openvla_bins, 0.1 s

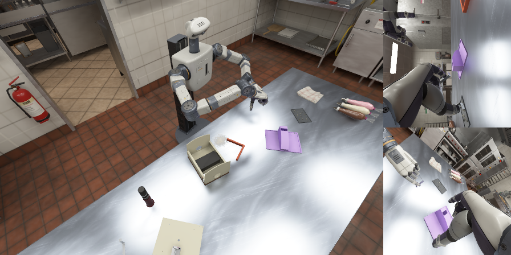R 427 -142 1181, 25 68 69, 90 -42 9, 68, tips 15 -9 124, 15 103 125, 6 44 74, -10 40 66, -21 39 60. L 546 -202 1414, 77 60 21, 21 -56 80, 50, tips 16 -3 125, 15 -91 125, 6 -45 63, -10 -43 56, -22 -42 51. Base. Camera 1075, -7 -66 -75

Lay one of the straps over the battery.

135 118 135 127 110 120 180 128 128 128 128 127 128 128 128 128 128 128 128 128 128 128 120 136 117 127 151 124 92 128 128 128 128 128 128 128 128 128 128 128 128 128 128 128 128 128 128
